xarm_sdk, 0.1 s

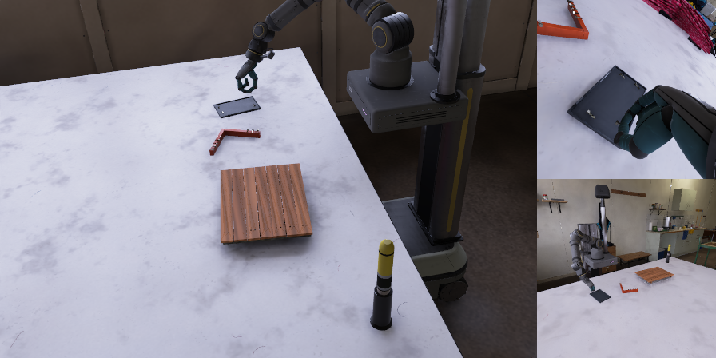R 492 -234 794, -15 19 -97, 98 14 -13, 0, tips 15 33 90, 16 43 92, 6 38 53. Base. Camera 687 1652 1802, -10 -80 -59, -98 17 -6
arm.set_servo_cartesian([491.9, -233.6, 794.2, -172.6, -12.1, 96.4])
arm.set_gripper_position(0)
arm.move_thumb(14.7, 32.6, 90.4)
arm.move_index(15.9, 42.9, 92.1)
arm.move_middle(5.7, 38.1, 52.5)
base.move(0.0, 0.0, 0.0)

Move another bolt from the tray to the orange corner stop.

arm.set_servo_cartesian([497.2, -223.9, 802.9, -172.6, -12.1, 98.4])
arm.set_gripper_position(5)
arm.move_thumb(15.6, 37.3, 88.1)
arm.move_index(17.2, 38.5, 89.4)
arm.move_middle(5.7, 38.2, 52.5)
base.move(-0.1, 0.1, 0.0)
